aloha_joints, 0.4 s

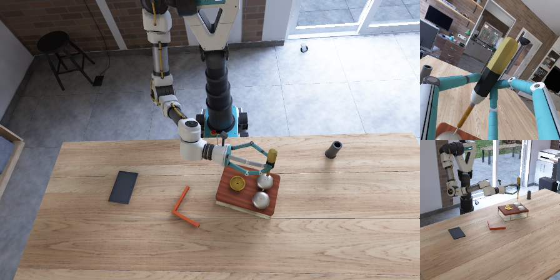R joints 24 9 -28 99 87 -48 33, 603 196 1019, 25 97 2, 97 -25 0, 18, tips 0 -24 198, 4 10 195, -4 10 195. Torso joints 397. Base. Camera 951 65 1808, -49 -9 -86, -2 100 -9
[0.423, 0.149, -0.486, 1.730, 1.519, -0.838, 0.580, 0.10, 0.000, -0.024, 0.198, 0.004, 0.010, 0.195, -0.004, 0.010, 0.195, 0.397, 0.000, 0.000, 0.000]

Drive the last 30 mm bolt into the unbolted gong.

[0.433, 0.157, -0.501, 1.725, 1.491, -0.842, 0.599, 0.10, 0.000, 0.008, 0.186, -0.016, -0.009, 0.182, 0.017, -0.010, 0.182, 0.398, 0.000, 0.000, 0.000]
